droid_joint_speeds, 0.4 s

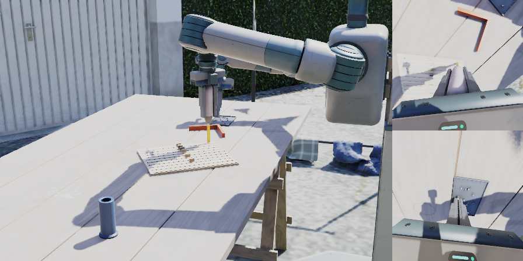R joints 60 51 -55 82 87 -91 -66, 651 -366 28, -1 31 -95, -100 -3 0, 2. L joints 105 11 -107 95 -77 75 42, 572 -32 126, 0 0 -100, -62 -78 0, 35. Torso joints 611. Base. Camera -41 1696 618, 34 -89 -29, -94 -35 -2

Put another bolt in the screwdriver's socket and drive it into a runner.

[0.01, 0.00, 0.00, 0.01, 0.00, -0.01, 0.01, 1.00, 0.00, 0.00, 0.00, 0.00, 0.00, 0.00, 0.00, 1.00, 0.000, 0.000, 0.000, 0.000]
